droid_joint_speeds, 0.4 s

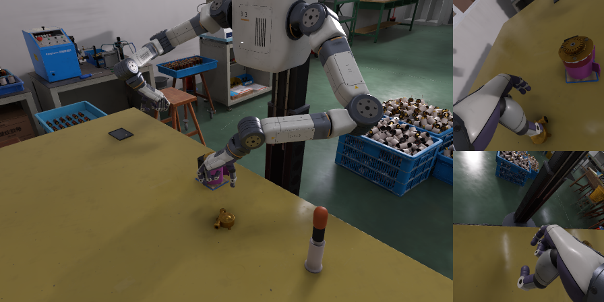R joints 41 58 -55 98 93 -101 -110, 396 -328 173, 4 -13 -99, -82 56 -11, 30, tips 16 16 107, 16 78 107, 7 44 74, -10 40 66, -21 39 59. L joints 24 47 -43 102 65 -54 -25, 488 191 117, 0 0 -100, -55 84 0, 74, tips 15 -2 125, 23 -91 125, 6 -91 125, -9 -41 66, -21 -39 60. Torso joints 810. Base. Camera 1020 823 712, -58 -64 -50, -73 68 -2

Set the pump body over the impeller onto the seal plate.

[0.00, 0.00, 0.00, 0.00, 0.00, 0.00, 0.00, 0.69, 0.000, 0.000, 0.000, 0.000, 0.000, 0.000, 0.000, 0.000, 0.000, 0.000, 0.000, 0.000, 0.000, 0.000, 0.000, 0.01, -0.02, 0.03, -0.48, 0.35, 0.12, -0.56, 0.23, 0.000, 0.000, 0.000, 0.000, 0.000, 0.000, 0.000, 0.000, 0.000, 0.000, 0.000, 0.000, 0.000, 0.000, 0.000, 0.000, 0.000, 0.000, 0.000]
